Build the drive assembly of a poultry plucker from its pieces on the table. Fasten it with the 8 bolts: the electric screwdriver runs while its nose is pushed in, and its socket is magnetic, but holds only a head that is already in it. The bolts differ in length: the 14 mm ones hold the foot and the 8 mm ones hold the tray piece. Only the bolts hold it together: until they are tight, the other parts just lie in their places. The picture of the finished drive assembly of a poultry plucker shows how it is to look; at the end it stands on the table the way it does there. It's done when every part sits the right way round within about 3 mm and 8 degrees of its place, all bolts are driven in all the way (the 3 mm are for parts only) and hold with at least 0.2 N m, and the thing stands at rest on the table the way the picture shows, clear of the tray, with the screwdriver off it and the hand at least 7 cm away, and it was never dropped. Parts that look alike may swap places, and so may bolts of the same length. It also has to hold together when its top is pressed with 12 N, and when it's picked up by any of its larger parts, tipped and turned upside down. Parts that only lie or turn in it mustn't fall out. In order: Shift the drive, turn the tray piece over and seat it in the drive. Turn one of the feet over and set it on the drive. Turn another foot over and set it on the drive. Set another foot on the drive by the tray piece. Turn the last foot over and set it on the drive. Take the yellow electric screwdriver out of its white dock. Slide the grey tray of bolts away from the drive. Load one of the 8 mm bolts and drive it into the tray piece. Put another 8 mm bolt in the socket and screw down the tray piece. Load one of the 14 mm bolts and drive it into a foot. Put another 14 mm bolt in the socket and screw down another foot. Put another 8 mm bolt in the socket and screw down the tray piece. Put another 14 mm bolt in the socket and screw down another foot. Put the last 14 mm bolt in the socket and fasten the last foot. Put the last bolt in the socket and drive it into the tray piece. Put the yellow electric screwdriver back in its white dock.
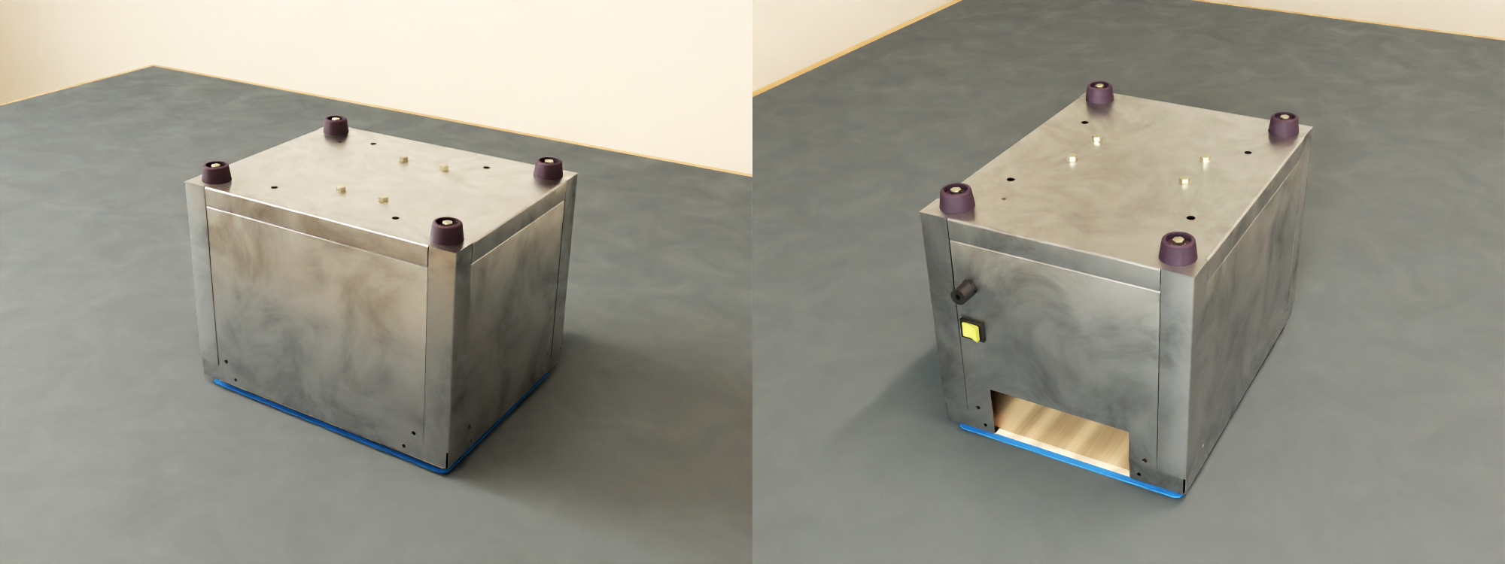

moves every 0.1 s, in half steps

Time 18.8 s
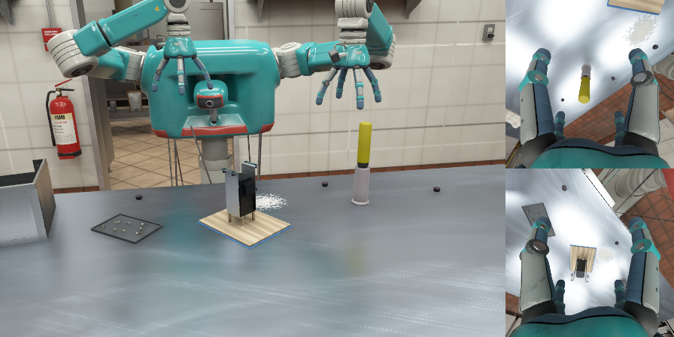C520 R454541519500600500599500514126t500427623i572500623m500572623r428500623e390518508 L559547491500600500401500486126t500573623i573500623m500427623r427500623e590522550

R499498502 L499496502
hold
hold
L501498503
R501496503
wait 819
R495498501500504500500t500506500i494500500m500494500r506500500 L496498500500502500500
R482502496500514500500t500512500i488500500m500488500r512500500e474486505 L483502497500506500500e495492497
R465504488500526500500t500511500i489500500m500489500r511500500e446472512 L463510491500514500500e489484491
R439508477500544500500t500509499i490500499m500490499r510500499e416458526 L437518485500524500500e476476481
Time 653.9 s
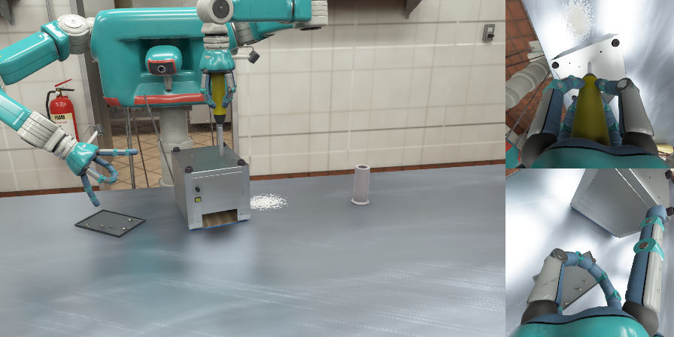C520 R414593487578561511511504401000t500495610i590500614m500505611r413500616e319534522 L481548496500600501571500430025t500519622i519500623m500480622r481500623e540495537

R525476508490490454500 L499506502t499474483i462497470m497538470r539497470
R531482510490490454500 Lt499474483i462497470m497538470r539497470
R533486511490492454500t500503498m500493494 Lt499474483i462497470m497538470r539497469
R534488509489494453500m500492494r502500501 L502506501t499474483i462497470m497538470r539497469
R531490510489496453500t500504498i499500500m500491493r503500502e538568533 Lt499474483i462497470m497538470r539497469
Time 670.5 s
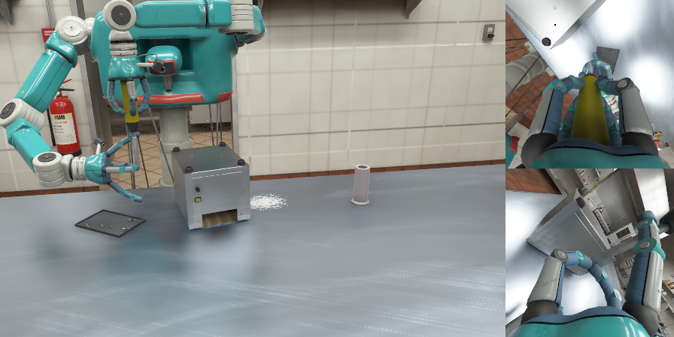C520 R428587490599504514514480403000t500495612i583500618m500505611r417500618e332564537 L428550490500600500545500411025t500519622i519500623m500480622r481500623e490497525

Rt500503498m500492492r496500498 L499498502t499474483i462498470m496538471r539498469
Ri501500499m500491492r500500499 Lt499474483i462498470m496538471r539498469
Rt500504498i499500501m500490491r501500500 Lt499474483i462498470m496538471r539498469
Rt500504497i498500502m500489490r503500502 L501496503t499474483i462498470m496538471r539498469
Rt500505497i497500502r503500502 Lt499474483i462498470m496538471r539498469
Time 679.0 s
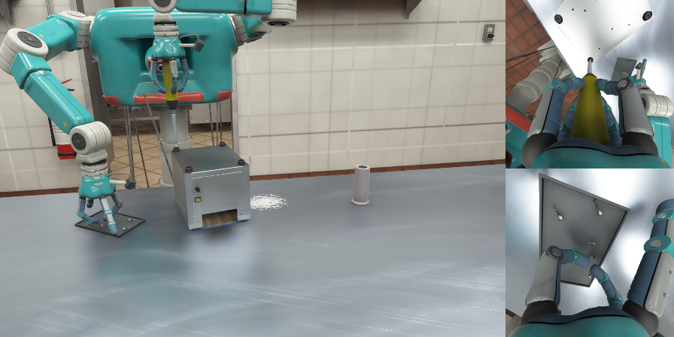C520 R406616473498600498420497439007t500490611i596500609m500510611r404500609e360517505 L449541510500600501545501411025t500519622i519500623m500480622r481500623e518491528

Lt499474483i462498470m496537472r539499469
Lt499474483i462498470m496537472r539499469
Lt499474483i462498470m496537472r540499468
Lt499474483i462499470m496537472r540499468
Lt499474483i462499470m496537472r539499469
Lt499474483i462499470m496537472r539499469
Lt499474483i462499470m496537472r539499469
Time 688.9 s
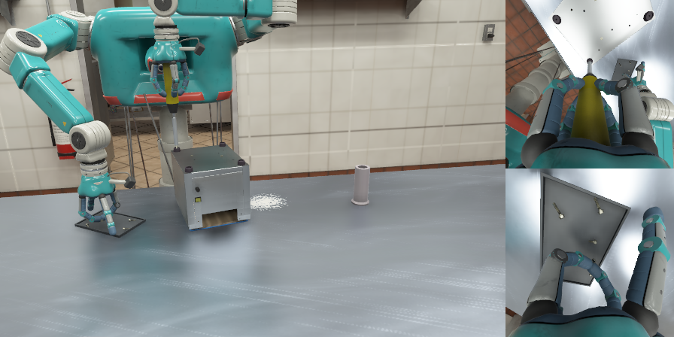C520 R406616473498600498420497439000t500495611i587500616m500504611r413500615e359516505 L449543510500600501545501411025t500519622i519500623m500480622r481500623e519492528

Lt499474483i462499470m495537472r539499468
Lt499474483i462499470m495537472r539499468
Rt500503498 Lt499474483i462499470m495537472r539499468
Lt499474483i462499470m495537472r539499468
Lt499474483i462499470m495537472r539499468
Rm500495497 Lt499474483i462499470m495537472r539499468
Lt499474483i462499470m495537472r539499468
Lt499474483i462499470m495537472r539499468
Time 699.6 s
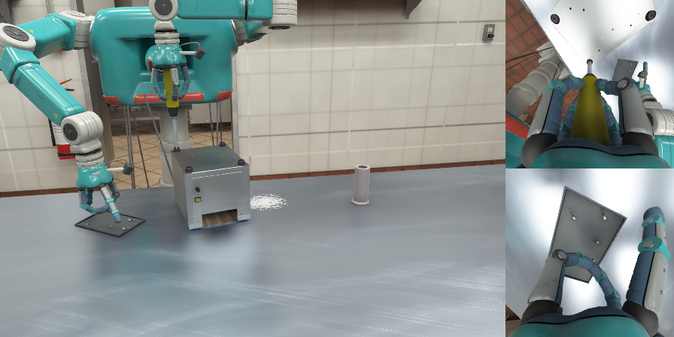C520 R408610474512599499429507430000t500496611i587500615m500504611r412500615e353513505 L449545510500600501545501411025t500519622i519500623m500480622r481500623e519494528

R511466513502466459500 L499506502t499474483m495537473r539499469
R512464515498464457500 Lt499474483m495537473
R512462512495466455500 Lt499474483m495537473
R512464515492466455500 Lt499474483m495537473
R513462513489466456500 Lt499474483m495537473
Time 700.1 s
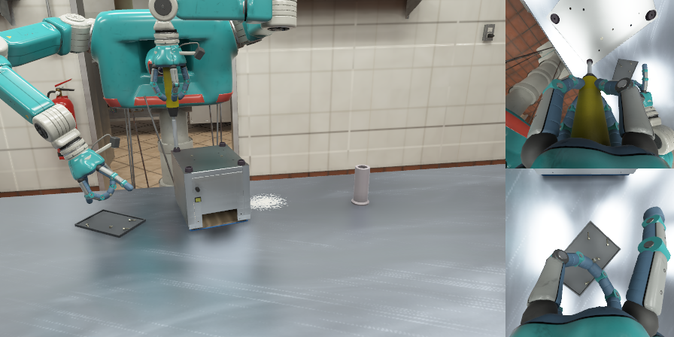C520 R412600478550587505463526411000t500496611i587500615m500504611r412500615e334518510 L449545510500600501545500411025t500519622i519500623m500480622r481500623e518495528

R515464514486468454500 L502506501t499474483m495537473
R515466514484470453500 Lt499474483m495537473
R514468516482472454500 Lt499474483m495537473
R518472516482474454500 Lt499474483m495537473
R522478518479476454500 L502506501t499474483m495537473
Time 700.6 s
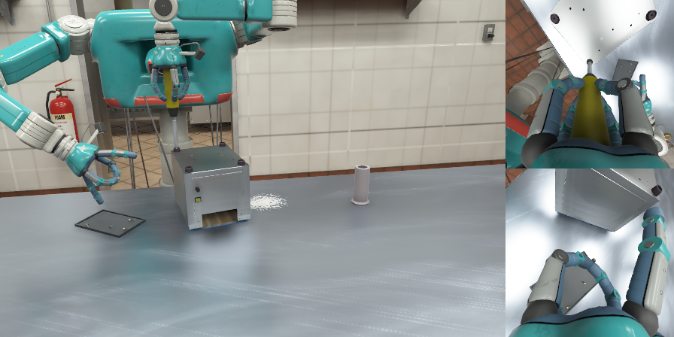C520 R417592481577563509495521402000t500496611i587500615m500504611r412500615e323533519 L449545510500600501545501411025t500519622i519500623m500480622r481500623e519495528

R524482522475478452500e496574542 Lt499474483m495537473
R528486524474482451500 L501506503t499474483m495537473
R530488523474484451500 Lt499474483m495537473
R529490525473486453500t500504497 Lt499474483m495537473
R527490521472490457500i499500501m500493495r501500501 Lt499474483m495537473
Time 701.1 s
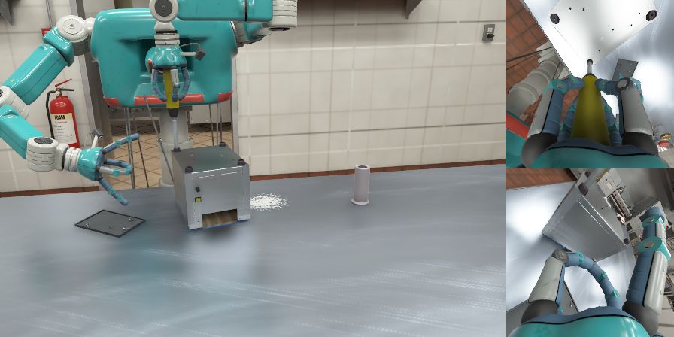C520 R425588488597522513515491402000t500496611i587500615m500504611r412500615e325554531 L449546510500600501545501411025t500519622i519500623m500480622r481500623e519495528

R520492517479494466500t500505496i498500501m500492494r503500502 Lt499474483m495537473
R516494512486496477500i497500502m500491493 L501506503t499474483m495537473
R509496508493498489500t500506495i496500502m500490492 Lt499474483m495537473
Ri496500502m500489492r503500502 Lt499474483m495537473
R500496500t500507494i496500502m500489491r504500502 Lt499474483m495537473
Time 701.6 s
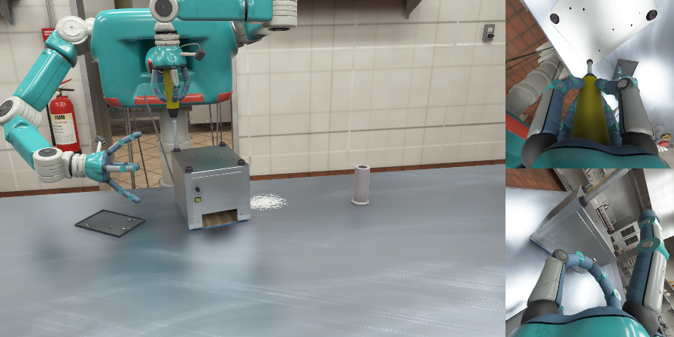C520 R428587490599509514516480403000t500496611i583500618m500504612r416500617e330562536 L449546510500600500545500411025t500519622i519500623m500480622r481500623e519495528

Rt500508493i496500502m500488490r504500502 L500506500t499474483m495537473
Ri496500502m500487489r504500502 Lt499474483m495537473
Rt500506495m500491493r504500502 Lt499474483m495537473
Rt500505496i501500500m500492494r501500501 Lt499474483m495537473
Rt500506495m500491493r499500500 Lt499474483m495537473
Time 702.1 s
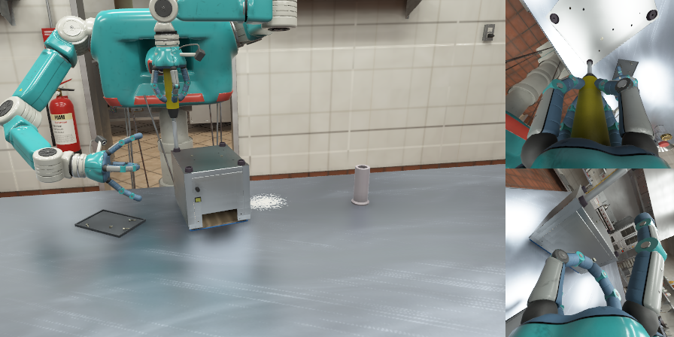C520 R428587490599510514516480403000t500496611i580500620m500504612r420500620e330562536 L449546510500600501545501411025t500519622i519500623m500480622r481500623e519495528

Rm500490492 Lt499474483m495537473
Rt500507494m500489491 Lt499474483m495537473
Ri499500500 Lt499474483m495537473
Rt500508493i498500501m500488490 Lt499474483m495537473
Ri497500501m500487489r501500500 Lt499474483m495537473
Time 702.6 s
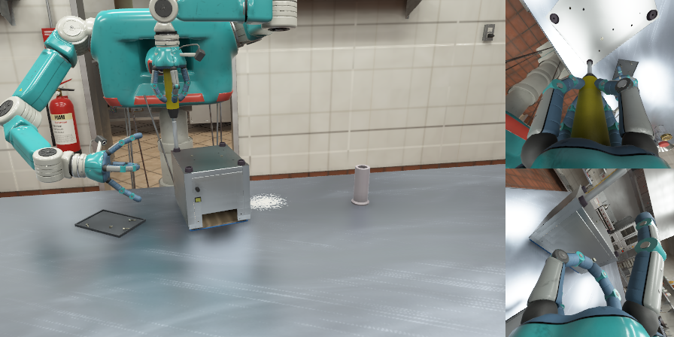C520 R428587490599510514516480403000t500496611i580500620m500504612r419500619e330562536 L449546510500600501545501411025t500519622i519500623m500480622r481500623e519495528

Ri497500502 Lt499474483m495537473
Rr502500501 Lt499474483m495537473
Ri498500501r504500502 L500504500t499474483m495537473
Ri498500501 Lt499474483m495537473
L500506500500502500500t499474483m495537473
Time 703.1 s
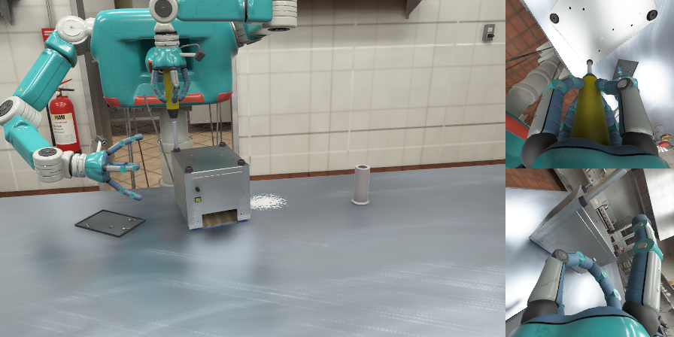C520 R428587490599510514516480403000t500496611i576500622m500504612r423500621e330562536 L449546510500600501545501411025t500519622i519500623m500480622r481500623e519495528

Rr502500501 Lt499474483m495537473
Lt499474483m495537473
Lt499474483m495537473
Lt499474483m495537473
Lt499474483m495537473
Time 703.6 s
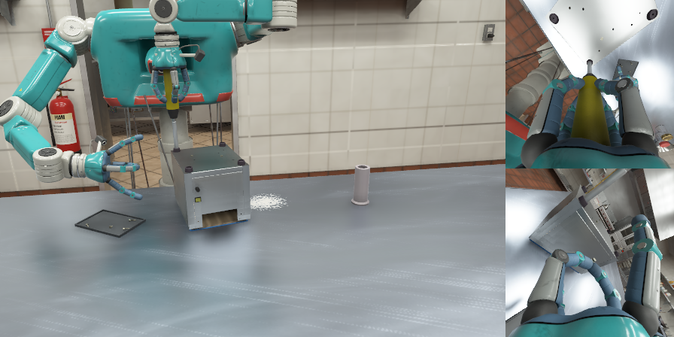C520 R428587490599510514516480403000t500496611i576500622m500504612r424500622e330562536 L449546510500600501545501411025t500519622i519500623m500480622r481500623e519495528

Lt499474483m495537473
Lt499474483m495537473
L502500501t499474483m495537473
L502492501t499474483m495537473
L500484500t499474483m495537473
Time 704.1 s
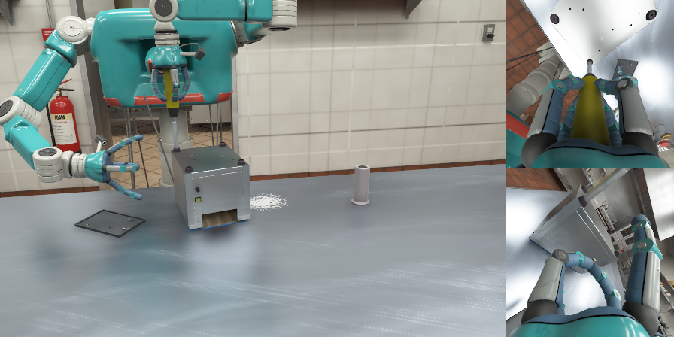C520 R428587490599510514516480403000t500496611i576500622m500504612r424500622e330562536 L449545510500600501545501411025t500519622i519500623m500480622r481500623e519495528

L497476498t499474483m495537473
L491464492t499474483m495537473
L484462488t499474483m495537473
L481472489t499474483m495537473
L485482491t499474483m495537473
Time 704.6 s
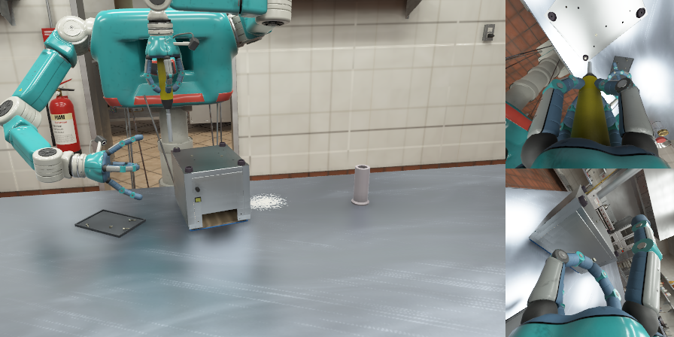C520 R428587489599510514516480403000t500496611i576500622m500504612r424500622e330562536 L446539507500600501545501411025t500519622i519500623m500480622r481500623e515491528

L493490496t499474483m495537473
Lt499474483m495537473
Lt499474483m495537473
Lt499474483m495537473
Lt499474483m495537473
Lt499474483m495537473
Lt499474483m495537473
Lt499474483m495537473
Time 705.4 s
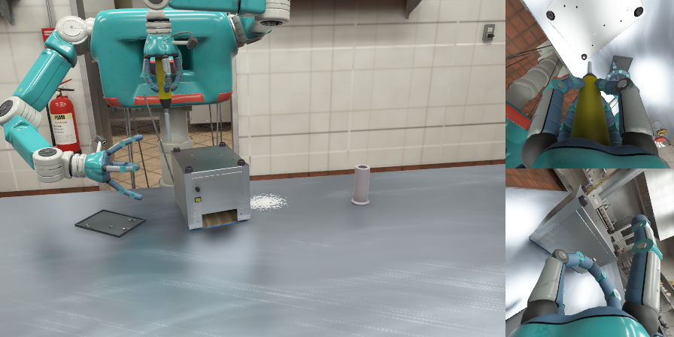C520 R428587489599510514516480403000t500496611i576500622m500504612r424500622e330562536 L446539506500600501545501411025t500519622i519500623m500480622r481500623e514491527

L499494502t499474483m495537473
Lt499474483m495537473
Lt499474483m495537473
Lt499474483m495537473
Lt499474483m495537473
Lt499474483m495537473
Lt499474483m495537473
Lt499474483m495537473
Lt499474483m495537473
Lt499474483m495537473
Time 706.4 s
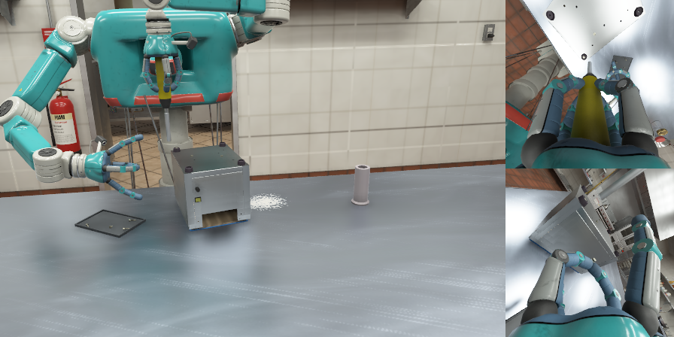C520 R428587489599510514516480403000t500496611i576500622m500504612r424500622e330562536 L445539506500600501545501411025t500519622i519500623m500480622r481500623e514491527

Lt499474483m495537473
Lt499474483m495537473
Lt499474483m495537473
Lt499474483m495537473
Lt499474483m495537473
Lt499474483m495537473
Lt499474483m495537473
Lt499474483m494537473
Lt499474483m494537473
Lt499474483m494537473
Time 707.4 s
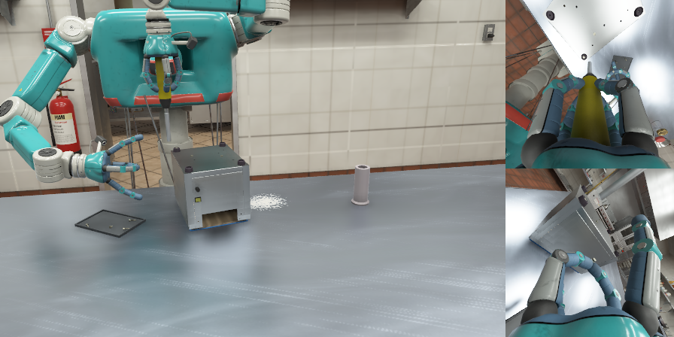C520 R428587489599510514516480403000t500496611i576500622m500504612r424500622e330562536 L445539506500600501545501411025t500519622i519500623m500480622r481500623e514491527

Lt499474483m494537473
Lt499474483m494537473
Lt499474483m494537473
Lt499474483m494537473
Lt499474483m494537473
Lt499474483m494537473
Lt499474483m494537473
Lt499474483m494537473
Lt499474483m494537473
Lt499474483m494537473
Lt499474483m494537473
Lt499474483m494537473
Lt499474483m494537473
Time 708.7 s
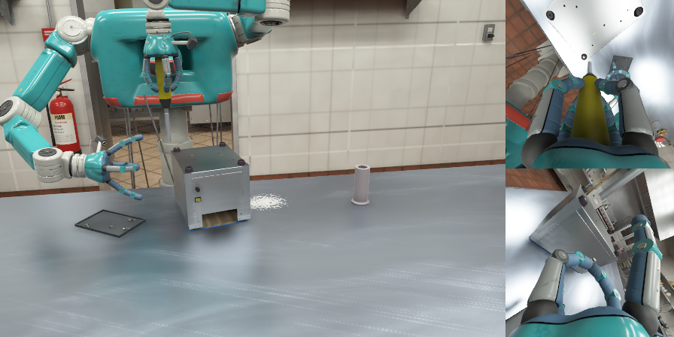C520 R428587489599510514516480403000t500496611i576500622m500504612r424500622e330562536 L445539506500600501545501411025t500519622i519500623m500480622r481500623e514491527

Lt499474483m494537473
Lt499474483m494537473
Lt499474483m494537473
Lt499474483m494537473
Lt499474483m494537473
Lt499474483m494537473
Lt499474483m494537473
Lt499474483m494537473
Lt499474483m494537473
Lt499474483m494537473
Lt499474483m494537473
Lt499474483m494537473
Lt499474483m494537473
Lt499474483m494537473
Lt499474483m494537473
Lt499474483m494537473
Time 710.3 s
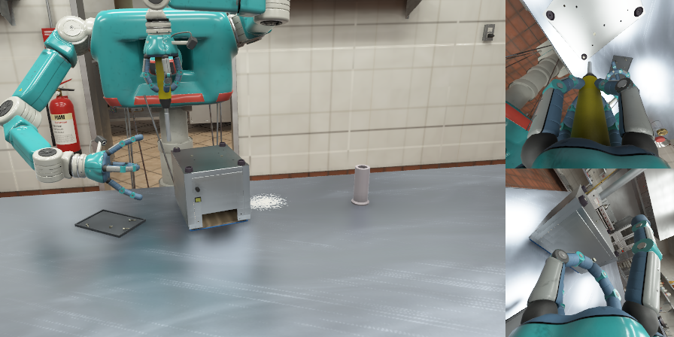C520 R428587489599510514516480403000t500496611i576500622m500504612r424500622e330562536 L445539506500600501545501411025t500519622i519500623m500480622r481500623e514491527

Lt499474483m494537473
Lt499474483m494537473
Lt499474483m494537473
Lt499474483m494537473
Lt499474483m494537473
Lt499474483m494537473
L498496499500494500500t499474483m494537473
L496496491500486500500t499474483m494537473
L494496480500474500500t499474483m494537473
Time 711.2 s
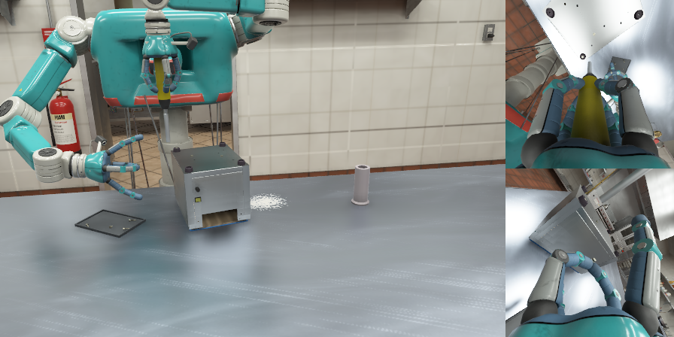C520 R428587489599510514516480403000t500496611i576500622m500504612r424500622e330562536 L445539504500600501551501414025t500519622i519500623m500480622r481500623e513491527

R499496502 L493498470498462499500t499474483m494537473
L492500463498452499500t499474483m494537473
L493498458500446500500t499474483m494537473
L490498459500448500500t499474483m494537473
L484500462500452500500t499474483m494537473
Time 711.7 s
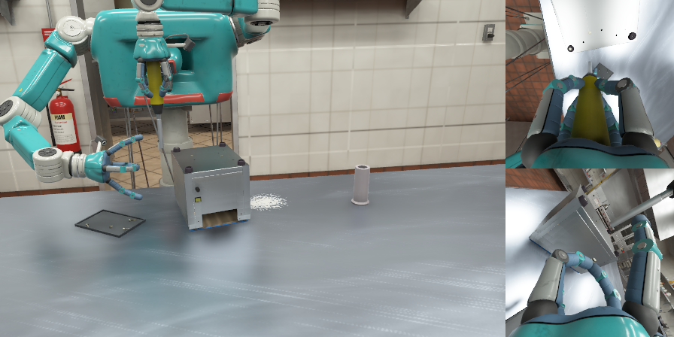C520 R428587489599510514516480403000t500496611i576500622m500504612r424500622e330562536 L442540493500600501584500446025t500519622i519500623m500480622r481500623e507491526

L474504470499462502500t499474483m494537473
L462508482497476501500t499474483m494537473
L454512491498488499500t499474483m494537473
L452516499t499474483m494537473
L461518502t499474483m494537473
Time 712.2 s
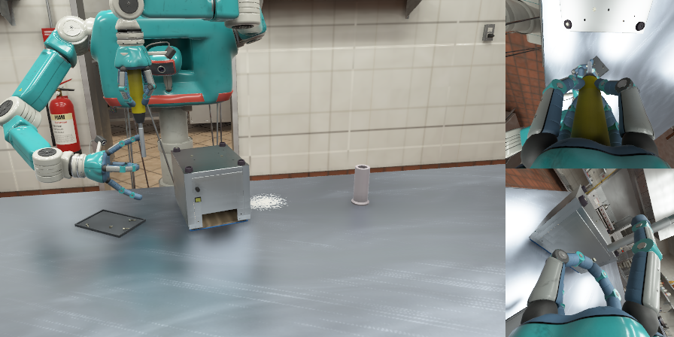C520 R428587489599510514516480403000t500496611i576500622m500504612r424500622e330562536 L431545490500600501592500460025t500519622i519500623m500480622r481500623e495493525

L472514504t499474483m494537473
L484508504t499474483m494537473
L491504504t499474483m494537473
L496500502t499474483m494537473
Lt499474483m494537473
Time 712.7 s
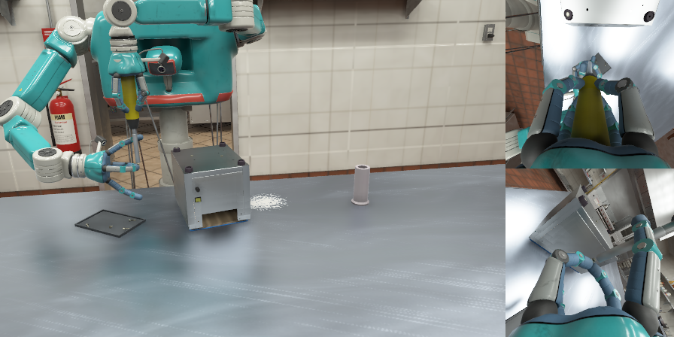C520 R428587489599510514516480403000t500496611i576500622m500504612r424500622e330562536 L428548490500600500591500460025t500519622i519500623m500480622r481500623e491495526

Lt499474483m494537473
Lt499474483m494537473
Lt499474483m494537473
Lt499474483m494537473
Lt499474483m494537473
Lt499474483m494537473r539500470
Lt499474483m494537473
Lt499474483m494537473
Lt499474483m494537473r539500469
Lt499474483m494537473
Lt499474483m494537473
Lt499474483m494537473
Lt499474483m494537473
Lt499474483m494537473
Lt499474483m494537473
Lt499474483m494537473
Lt499474483m494537473
Lt499474483i463500470m494537473
Lt499474483m494537473
Lt499474483m494537473
Lt499474483m494537473
Lt499474483m494537473
Lt499474483m494537473
Lt499474483m494537473
Lt499474483m494537473
Lt499474483m494536473
Lt499474483m494536473
Lt499474483m494537473
Lt499474483m494537473
Lt499474483m494537473
Lt499474483m494536473
Lt499474483m494536473
Lt499474483m494536473
Lt499474483m494537473
Lt499474483m494537473
Lt499474483m494536473
Lt499474483m494536473
Lt499474483m494536473
Lt499474483m494536473
Lt499474483m494536473
Lt499474483m494536473
Lt499474483m494536473
Lt499474483m494536473
Lt499474483m494536473
Lt499474483m494536473
Lt499474483m494536473
Lt499474483m494536473
Lt499474483m494536473
L500498504t499474483m494536473
L499502506t499474483m494536473
L500504504t499474483m494536473
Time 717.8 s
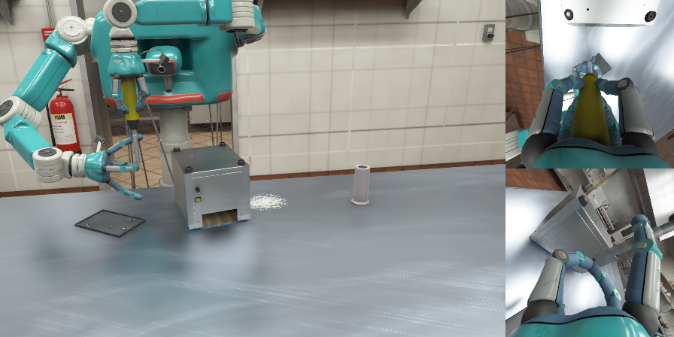C520 R428587489599510514516480403000t500496611i576500622m500504612r424500622e330562536 L428549490500600500591500460025t500519622i519500623m500480622r481500623e491495525

Lt499474483m494536473
Rt500507494m500489491 L499500502t499474483m494536473
Rt500505496i502500499m500493494r498500499 Lt499474483m494536473
Rt500504497i506500497m500494495r494500497 L499498502t499474483m494536473
Ri508500496r492500495 Lt499474483m494536473
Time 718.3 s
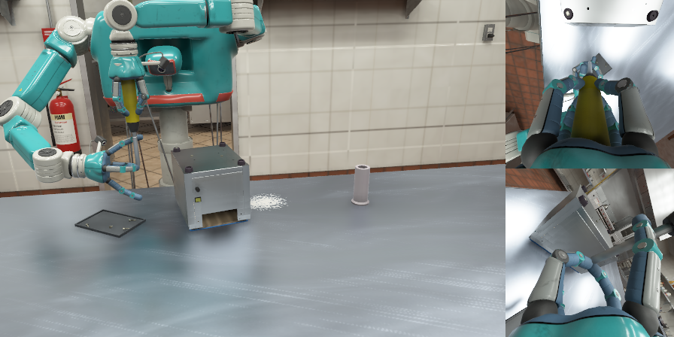C520 R428587489599510514516480403000t500496611i577500622m500504612r423500622e330562536 L428550490500600500591500460025t500519622i519500623m500480622r481500623e491496525

Ri508500495r492500495 Lt499474483m494536473
Ri506500496r494500496 Lt499474483m494536473
Lt499474483m494536473
Rr497500499 Lt499474483m494536473
Ri502500499r498500499 Lt499474483m494536473
Lt499474483m494536473
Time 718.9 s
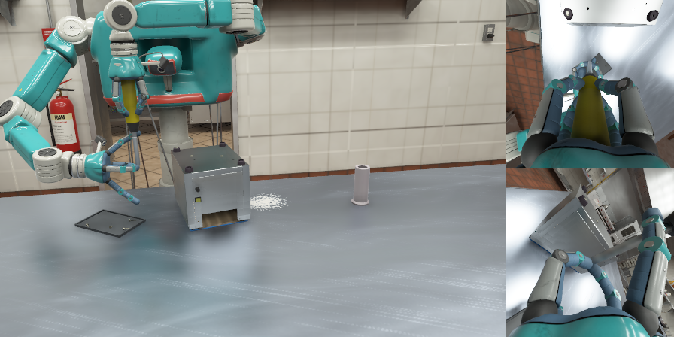C520 R428587489599510514516480403000t500496611i588500615m500504612r413500616e330562536 L428550490500600500591500460025t500519622i519500623m500480622r481500623e491496525

Rr499500499 Lt499474483m494536473
Rr500500499 Lt499474483m494536473
Lt499474483m494536473
Lt499474483m494536473
Lt499474483m494536473
Rr499500500 Lt499474483m494536473
Lt499474483m494536473
Lt499474483m494536473
Lt499474483m494536473
Lt499474483m494536473
Lt499474483m494536473
Lt499474483m494536473
Lt499474483m494536473
Lt499474483m494536473
Lt499474483m494536473
Lt499474483m494536473
Lt499474483m494536473
Lt499474483m494536473
Lt499474483m494536473
Lt499474483m494536473
Lt499474483m494536473
Lt499474483m494536473
Lt499474483m494536473
Lt499474483m494536473
Lt499474483m494536473
Lt499474483m494536473
Lt499474483m494536473
Lt499474483m494536473
Lt499474483m494536473
Lt499474483m494536473
Lt499474483m494536473
Lt499474483m494536473
Lt499474483m494536473
Lt499474483m494536473
Lt499474483m494536473
Lt499474483m494536473
Lt499474483m494536473
Rt500502498i503500497m500496497r497500498 Lt499474483m494536473
Rt500501499i506500496m500499499r494500496 Lt499474483m494536473
Rt500495500i507500495m500505500r493500495 Lt499474483m494536473
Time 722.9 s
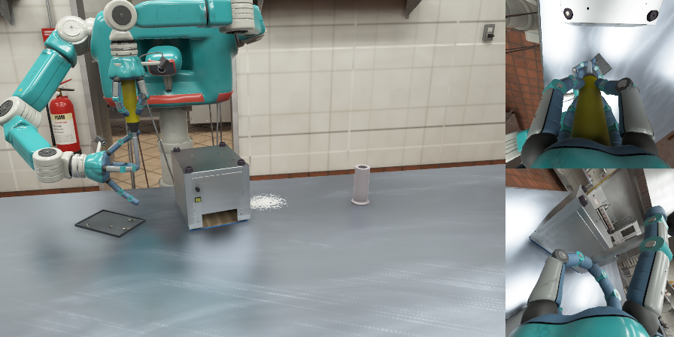C520 R428587489599510514516480403000t500496611i590500614m500504612r410500613e330562536 L428550490500600500591500460025t500519622i519500623m500480622r481500623e491496525

Ri506500496r495500496 Lt499474483m494536473
Lt499474483m494536473
Lt499474483i463500471m494536473
R497496501i502500498m500501500r499500499 L501492503t499474483m494536473
R493496500 L505490503t499474483m494536473
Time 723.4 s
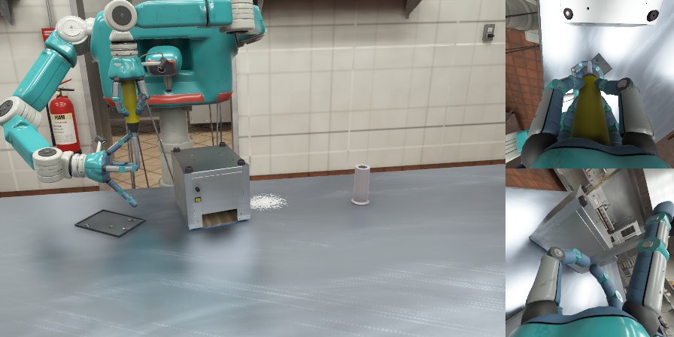C520 R428587489599510514516480403005t500491611i594500610m500509612r405500610e330562536 L428550490500600500591500460025t500519622i519500623m500480622r481500623e491496525

R485494498501500503500 L511482502t499474483m494536473
R474494496507502507500r498500498 L521468496t499474483m494536473
R467496492517504518500t500498500m500502500 L533456488t499474483m494536473
R465502484533510534500e459440471 L547446473t499474483m494536473
R467508477549518551500i503500497 L563448459t499474483m494536473
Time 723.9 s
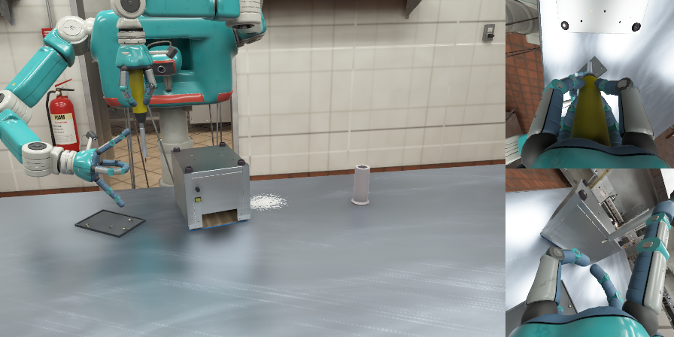C520 R421588487597522513514496401007t500490611i594500610m500510611r405500610e324555533 L435542487500600500591500460025t500519622i519500623m500480622r481500623e496492526

R472512473558526562500 L577462451t499474483m494536473
R478518475562534568500 L584476451t499474483m494536473
R484522476560542567500 L588486453t499474483m494536473
R486526480554550566500 L583492457t499474483m494536473
R489530484546554563500e558396439 L565502467t499474483m494536473
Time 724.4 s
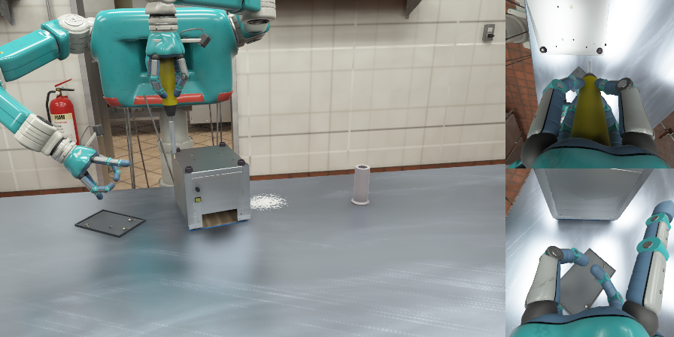C520 R415595480572568509468544416009t500489612i595500610m500511611r405500610e325528516 L457537473500600500591500460025t500519622i519500623m500480622r481500623e505490526

R489532487540558562500 L546508479t499474483m494536473
R489534487533564560500 L525508490t499474483m494536473
R489534487526568561500 L509506496t499474483m494536473
R490536489519572561500 L501502503t499474483m494536473
R491538488513574559500 Lt499474483m494536473
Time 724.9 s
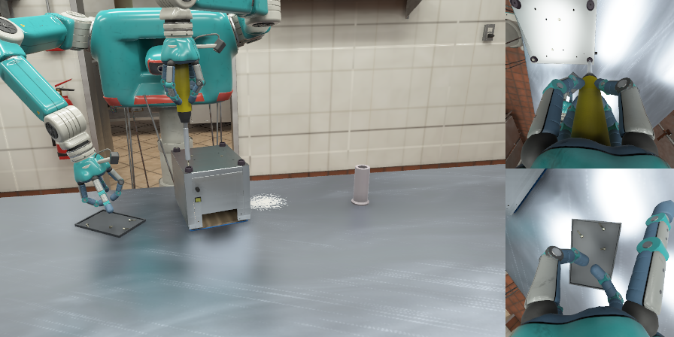C520 R411606476528596502410527467009t500489612i595500610m500511611r405500610e350507505 L464540469500600500591500460025t500519622i519500623m500480622r481500623e508492526

R493540489506564548500 Lt499474483m494536473
R494540494501548536500 L499496502t499474483m494536473
R496532500499528521500e556520504 Lt499474483m494536473
R499522502499512509500 Lt499474483m494536473
R499510502 Lt499474483m494536473
